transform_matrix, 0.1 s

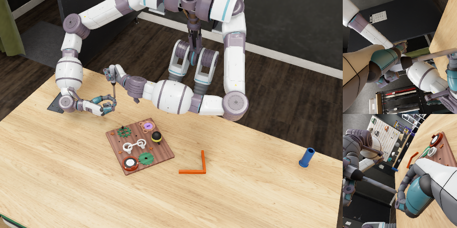R 477 -213 885, -84 54 7, 54 84 -8, 0, tips 25 49 133, 28 65 136, 9 55 84. L 505 -275 1039, 31 -90 -30, 92 36 -15, 0, tips 83 -118 98, 31 -41 81, 7 -45 72. Base. Camera 1550 543 2149, -64 -26 -72, -43 90 5
right matrix: 0.104 0.539 -0.836 0.477 0.028 0.838 0.544 -0.213 0.994 -0.080 0.072 0.885; gripper: 0.000; thumb: 0.025 0.049 0.133; index: 0.028 0.065 0.136; middle: 0.009 0.055 0.084
left matrix: -0.242 0.921 0.306 0.505 0.226 0.361 -0.905 -0.275 -0.944 -0.150 -0.295 1.039; gripper: 0.000; thumb: 0.083 -0.118 0.098; index: 0.031 -0.041 0.081; middle: 0.007 -0.045 0.072
base: 0.000 0.000 0.000

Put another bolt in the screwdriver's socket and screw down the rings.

right matrix: 0.103 0.541 -0.835 0.477 0.028 0.837 0.546 -0.213 0.994 -0.080 0.071 0.884; thumb: 0.025 0.051 0.132; index: 0.028 0.063 0.134; middle: 0.009 0.054 0.085
left matrix: -0.245 0.920 0.306 0.505 0.231 0.362 -0.903 -0.275 -0.942 -0.151 -0.301 1.053; thumb: 0.084 -0.118 0.098; index: 0.031 -0.044 0.078; middle: 0.008 -0.049 0.069
